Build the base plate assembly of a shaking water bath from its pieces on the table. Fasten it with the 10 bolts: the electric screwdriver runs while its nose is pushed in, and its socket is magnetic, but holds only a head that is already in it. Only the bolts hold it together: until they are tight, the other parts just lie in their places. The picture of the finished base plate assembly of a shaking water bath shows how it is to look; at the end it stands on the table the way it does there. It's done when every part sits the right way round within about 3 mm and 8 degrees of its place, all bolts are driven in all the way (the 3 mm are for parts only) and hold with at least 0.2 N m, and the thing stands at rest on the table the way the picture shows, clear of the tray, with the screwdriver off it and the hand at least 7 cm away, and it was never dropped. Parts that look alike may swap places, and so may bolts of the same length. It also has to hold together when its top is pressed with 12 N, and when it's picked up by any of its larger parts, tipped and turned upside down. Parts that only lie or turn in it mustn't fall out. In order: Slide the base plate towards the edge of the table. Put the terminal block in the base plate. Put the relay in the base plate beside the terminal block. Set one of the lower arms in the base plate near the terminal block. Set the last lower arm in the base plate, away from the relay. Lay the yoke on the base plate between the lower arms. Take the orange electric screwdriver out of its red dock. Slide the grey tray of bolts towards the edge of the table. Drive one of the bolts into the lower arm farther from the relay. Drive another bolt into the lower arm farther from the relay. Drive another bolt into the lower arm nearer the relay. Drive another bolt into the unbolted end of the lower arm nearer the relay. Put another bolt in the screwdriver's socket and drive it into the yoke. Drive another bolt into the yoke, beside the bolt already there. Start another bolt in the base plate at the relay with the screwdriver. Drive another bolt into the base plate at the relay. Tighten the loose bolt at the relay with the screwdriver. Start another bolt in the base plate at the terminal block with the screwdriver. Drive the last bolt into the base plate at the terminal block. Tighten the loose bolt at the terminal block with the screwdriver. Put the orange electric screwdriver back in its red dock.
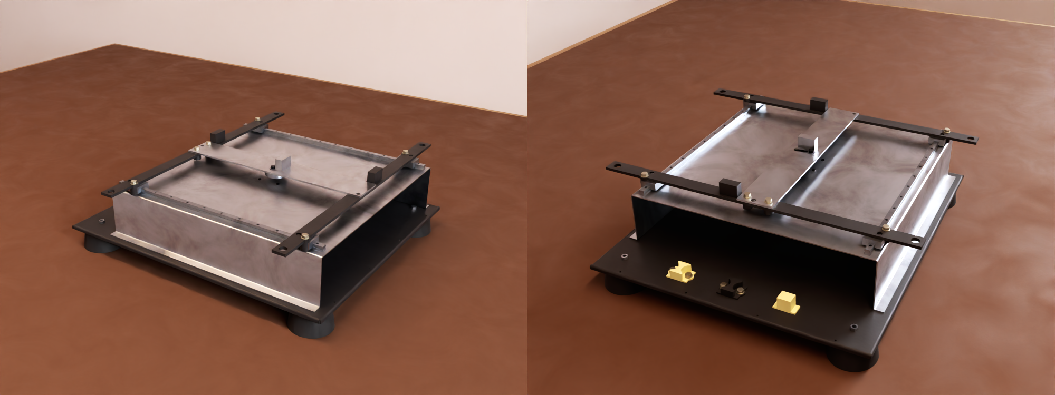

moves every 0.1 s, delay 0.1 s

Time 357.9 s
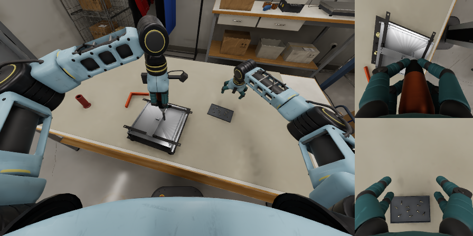C556 R584629380521591537588499452088t519448631i519552631m481552631r481448631e596575287 L485589324498600496499496400013t519515630i519486630m481495630r481505629e416550298 E500555

R497509499 Li508541467
R495518499 Li508541467
R493525500500499500500 Li508541467
R492532501 Li508541467
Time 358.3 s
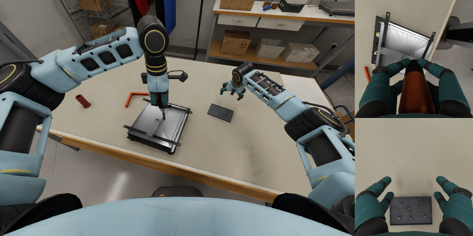C556 R583634381520591537588499452088t519448631i519552631m481552631r481448631e594577287 L485589324498600496499496400013t519515630i519486630m481495630r481505629e416550298 E500555

R492536501501498500500 Li508541467
R493535499 Li508541467
R494532496 Li508541467
R495525495 Li508541467
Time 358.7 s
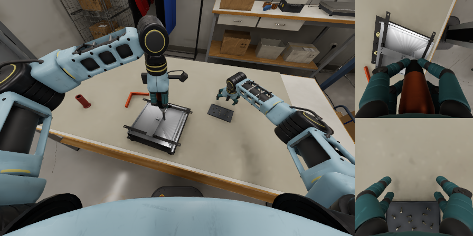C556 R581645381520591537589500454088t519448631i519552631m481552631r481448631e590581287 L485589324498600496499496400013t519515630i519486630m481495630r481505629e416550298 E500555

R497519494 Li508541467
R498511494 Li508541467
R497506494 Li508541467
R497505494 Li508541467
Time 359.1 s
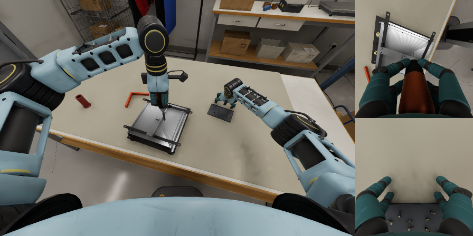C556 R580651380520590538589500454088t519448631i519552631m481552631r481448631e589584287 L485589324498600496499496400013t519515630i519486630m481495630r481505629e416550298 E500555

R497505495 Li508541467
Rm500499501 Li508541467
Li508541467
Li508541467
R499505496m500498501 Li508541467
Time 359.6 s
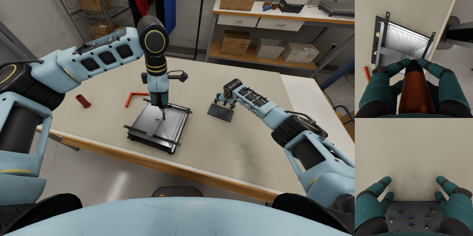C556 R579651380520590538589500454088t519448631i519552631m481553631r481448631e589584287 L485589324498600496499496400013t519515630i519486630m481495630r481505629e417550298 E500555

Li508541467
Rm500497501 Li508541467
Rr500501500 Li508541467
Li508541467
Rm500497501 Li508541467
Li508541466
Rm500496501 Li508541466
Li508541467
R499505495r500502501 Li508541467
R498505491 Li508541467
R498505484m500496501e511500493 Li508541467
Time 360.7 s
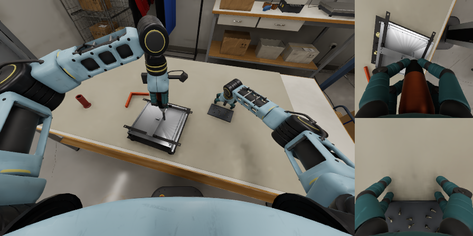C556 R579651379520590538589500454088t519448631i519552631m481553631r481447631e590584286 L485589324498600496499496400013t519515630i519486630m481495630r481505629e417550298 E500555

R498504477m500496500 Li508541467
R499504471r500503501 Li508541467
R498504466m500498500 Li508541467
R498504463r500505501 Li509541467
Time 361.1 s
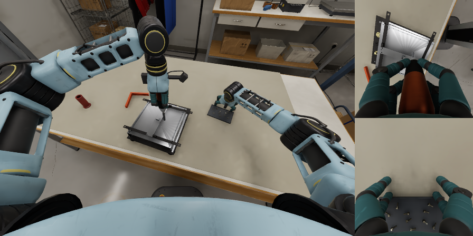C556 R578651373521590539589500454088t519448631i519552631m481548631r481445631e595584282 L485589324498600496499496400013t519515630i519486630m481495630r481505629e416550297 E500555

R498504461m500502500r500507501 Li509541467
R498504461m500504500 Li509541467
R498505461m500506500r500508501 Li509541467
R499504468m500506500r500507501 Li509541467
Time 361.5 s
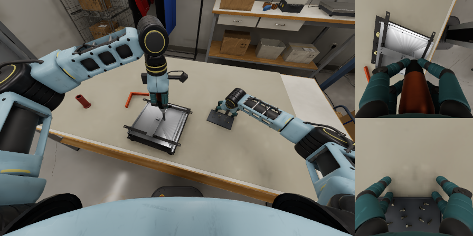C556 R578651362520590539589500454088t519448631i519552631m481547631r481446631e603584276 L485589324498600496499496400013t519515630i519486630m481495630r481505629e416550298 E500555

R500504474m500507500 Li509541467
R501504482 Li509541467
R502505490m500506499 Li509541467
R503503498m500506499r500507500 Li509541467
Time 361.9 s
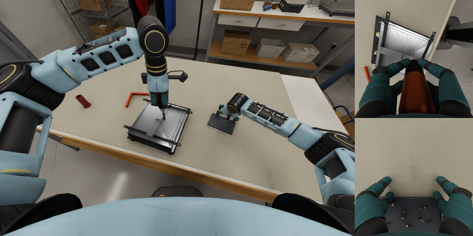C556 R578651355520590539589500454088t519448631i519552631m481550632r481447631e607584271 L485589324498600496499496400013t519515630i519486630m481495630r481505629e417550298 E500555

R504501503 Li509541467
R506494506m500507499 Li509541467
R507485509e500492506 Li509541467
R504479508m500499500r500501500 Li509541466
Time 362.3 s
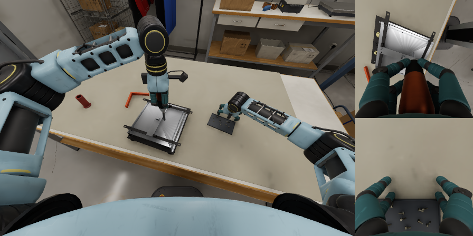C556 R579649357520591538589500454088t519448631i519552631m481556631r481453631e607583272 L485589324498600496499496400013t519515630i519486630m481495630r481505629e416550298 E500555

R501480504m500497500r500496500 Li509541466
R499485501m500496500 Li509541467
Rr500496500 Li509541467
R500496499 Lt498473485i509541467
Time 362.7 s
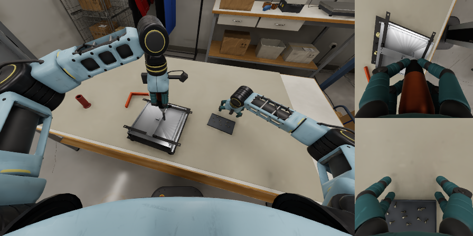C556 R580644358520590538589500454088t519448631i519552631m481553631r481450631e608581272 L485589324498600496499496400013t519515630i519486630m481495630r481505629e416550298 E500555

Li509541466
R500499499 Li509541466
Li509541467
Li509541467
Li509541467
Li509541467
Li509541467
Li509541467
Li509541466
R498498498499500500500t500509499i500491499m500490498r500509498 L498499499i509541466
R494497495498499501500t500513492i500489494m500487491r500512492 L495498499i509541467
R488494492496499502500t500513489i500488491m500486488r500512489 L489498499i509541467e492494496
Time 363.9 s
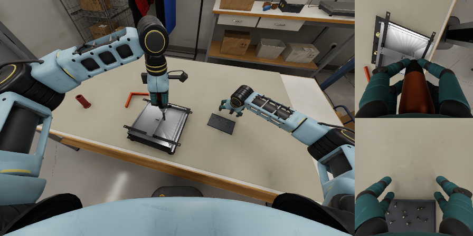C556 R580644358520591537589500454085t519450631i519551631m481550630r481450631e608581273 L485589324498600496499496400013t519515630i519486630m481495630r481505629e416550298 E500555

R479490487493498503500t500516483i500483482m500483483r500517483 L483498499i509541466e486490493
R470486482490497505500t500513487i500485485m500486487r500514486 L477498498i509541466
R460482476487496506500t500511490i500488488m500489490r500511489 L474498498i509541467
R454480473484495507500t500509495i500492492m500491494r500508493 L474499498i509541467
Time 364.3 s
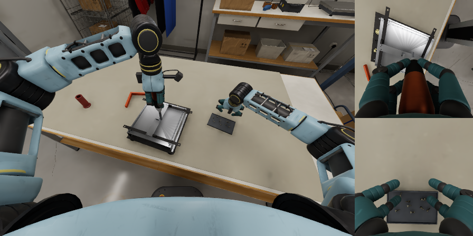C556 R574641355516594531590500456045t519470614i519532617m481530615r481469616e607580274 L480588324498600496499496400012t519515630i519486630m481495630r481505629e412547296 E500555

R452478471482495508500t500509497i500492495m500492496r500508496 L480499499i509541467
R455479472482495507500t500509499i500492497m500491498r500509498e484497518 L487499499500500501500i509541466
R461482475484495506500i500490499m500489499r500511499 L493499499i509541466
R468486480487496505500t500505500i500495500m500495500r500505500 Li509541466
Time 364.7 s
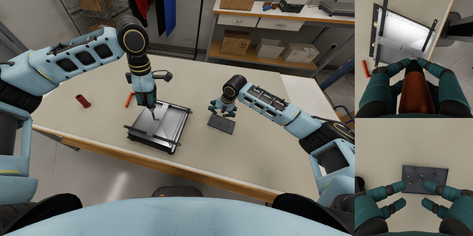C556 R558634345506599514592500461024t519481609i519522609m481521609r481479609e604580278 L473589324499600496499496400012t519515630i519486630m481495630r481505629e406548293 E500555

R476490485490497504500t500505500i500495500m500495500r500505500 Li509541467
R484494489493499503500t500502500m500499500r500502500 Li509541467
Rt500503498i500494497m500494497r500506497 Li510541467
Rt500507494i500488492m500488492r500512492 Li510541467
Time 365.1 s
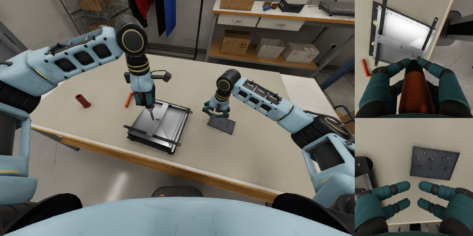C556 R548631339501600501594499465012t519487609i519515609m481514609r481486609e600579282 L472589324498600496499496400012t519515630i519486630m481495630r481505629e406548293 E500555

Rt500510493i500485489m500485489r500515489 Li510541466
Rt500499502i500501502m500503502r500498502 Li510541466
Ri500506506r500494505 Li510541467
Rm500506505 Li510541467
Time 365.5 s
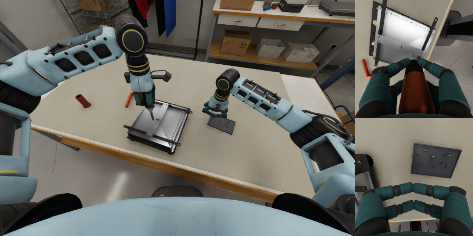C556 R548630339500600500594500465000t519493605i519505603m481506604r481494604e599580282 L472589324498600496499496400012t519515630i519486630m481495630r481505629e406548293 E500555

Li510541467
Li510541466
Li510541466 B500498493
Li510541466 B499494478
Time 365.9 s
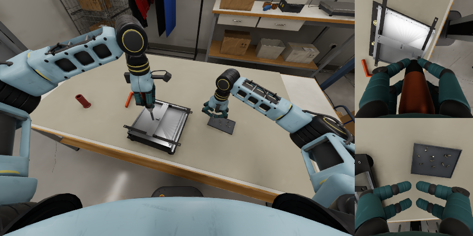C556 R548630339500600500594500465007t519488609i519511609m481512609r481488609e600580282 L472589324498600496499496400012t519515630i519486630m481495630r481505629e407548293 E500555

Li510541467 B499491463
Li510541466 B499490458
R502500499 Li510541466 B499491466
Li510541466 B499495483
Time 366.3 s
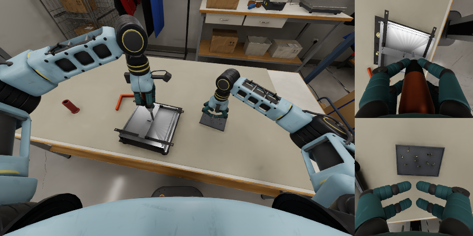C556 R548630339500600500594500465007t519488609i519512609m481512609r481488609e599580282 L472589324498600496499496400012t519515630i519486630m481495630r481505629e406548293 E500555

Li510541466
Li510541466
Li510541466
Li510541466
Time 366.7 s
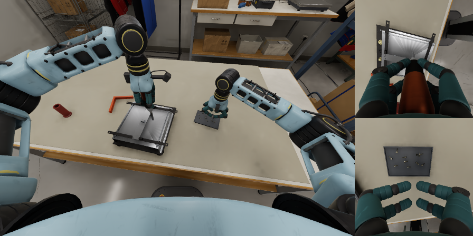C556 R547630339500600500594500465007t519488609i519512609m481512609r481488609e599580282 L472589324498600496499496400012t519515630i519486630m481495630r481505629e406548293 E500555

Li510541466
Li510541466
Li510541466
Li510541466
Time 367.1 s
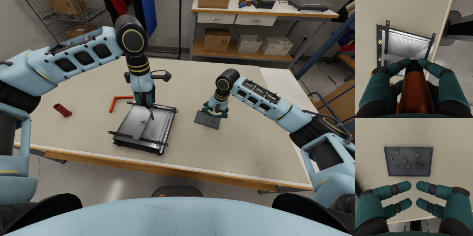C556 R547630339500600500594500465007t519488609i519512609m481512609r481488609e599580282 L472589324498600496499496400012t519515630i519486630m481495630r481505629e406548293 E500555

Li510541466
Li510541466
Li510541466
Li510541466
Li510541466
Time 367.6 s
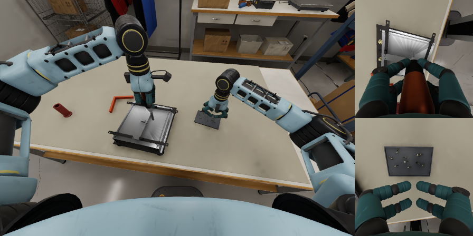C556 R547630339500600500594500465007t519488609i519512609m481512609r481488609e599580282 L472589324498600496499496400012t519515630i519486630m481495630r481505629e406548293 E500555

Li510541466
Li510541466
Li510541466
Li510541466
Li510541466
Li510541466
Li510541466
Li510541466
Li510541466
Li510541466
Li510541466
Li510541466
Li510541466
Li510541466
Li511541466
Li511541466
Li511541466
Li511541466
Li511541466
Li511541466
Li511541466
Li511541466
Li511541466
Li511541466
Li511541466
Li511541466
Li511541466
Li511541466
Li511541466
Li511541466
Li511541466
Li511541466
Li511541466
Li511541466
Li511541466
Li511541466
Li511541466
Li511541466
Li511541466
Li511541466
Li511541466
Li511541466
Li511541466
Li511541466
Li511541466
Li511541466
Li511541466
Li511541466
Li511541466
Li511541466
Li511541466
R501501499500497500500 L503499499i511541466
R502503500500492500500 L507499499i511541466
R506508501500485500500 L510499499i511541466
R509512502500479500500 L512500499i511541466
R512517503500470500500 L512500500i512541466
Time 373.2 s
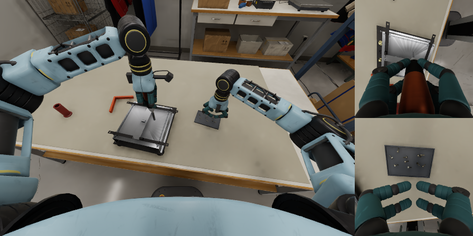C556 R549632339500600500597500476007t519488609i519512609m481512609r481488609e599580282 L475589324498600496499496400012t519515630i519486630m481495630r481505629e408548294 E500555

R514521503501463500500 L510499500i512541466
R515524502501461500500 L506498499i512541466
R514526501501463500500 L503498499i512541466
R510526500500470500500 Li512541466
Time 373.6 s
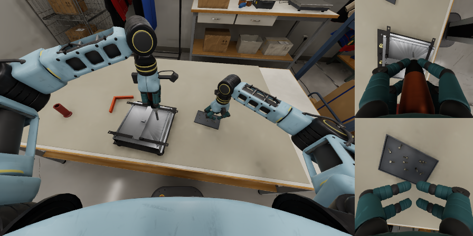C556 R553640341500600500598500518007t519488609i519512609m481512609r481488609e601581280 L478589325498600496499496400012t519515630i519486630m481495630r481505629e411548295 E500555

R507527499500478500500 Li512541466
R504525498500487500500 Li512541466
R502522499501493500500 Li512541466
R501517499 Li512541466
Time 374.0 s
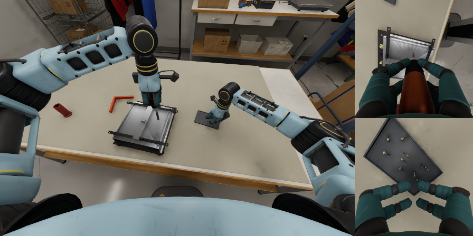C556 R556648341500600499591500541007t519488609i519512609m481512609r481488609e600583279 L478589325498600496499496400012t519515630i519486630m481495630r481505629e411548295 E500555

R500512499 Li512541466
R500506499 Lt497473485i512541466
Re499498502 Li512541466
Li512541466
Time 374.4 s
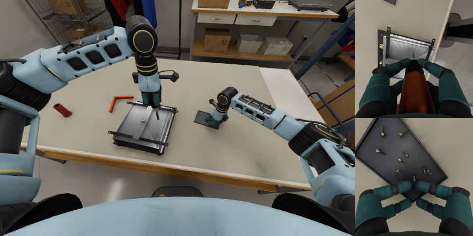C556 R556653341500600500590500544007t519488609i519512609m481512609r481488609e600584279 L478589325498600496499496400012t519515630i519486630m481495630r481505629e411548295 E500555

Li512541466
Li512541466
Li512541466
Li512541466
Li512541466
Li512541466
Li512541466
Li512541466
Li512541466
Li512541466
Li512541466
Li512541466
Li512541466
Li512541466
Li512541466
R500501499 Li512541466
R500503499499500500500 Li512541466
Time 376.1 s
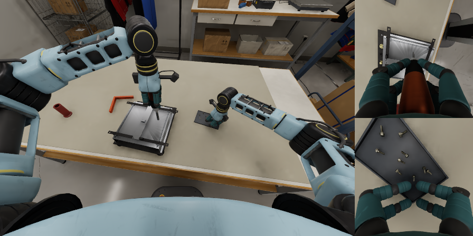C556 R556654341500600500590500543007t519488609i519512609m481512609r481488609e600584279 L478589325498600496499496400013t518515630i519486630m481495630r481504629e411548295 E500555

R500506499498499499500 Li512541466
R500509499497499499500 Li512541466
R500509500497499499500 Li512541466
R500508500498499499500 Li512541466
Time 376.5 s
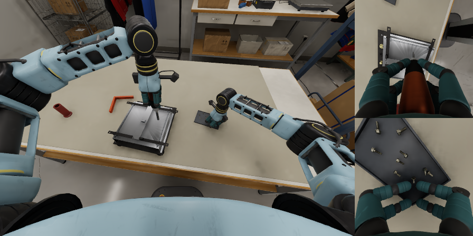C556 R556656341501600497590500544007t519488609i519512609m481512609r481488609e598584280 L478589325498600496499496400013t518515630i519486630m481495630r481504629e411548295 E500555

R500506500 Li512541466
R500505499 Li512541466
L500499499i512541466
Rt500499501i500501501m500502502 Li512541466
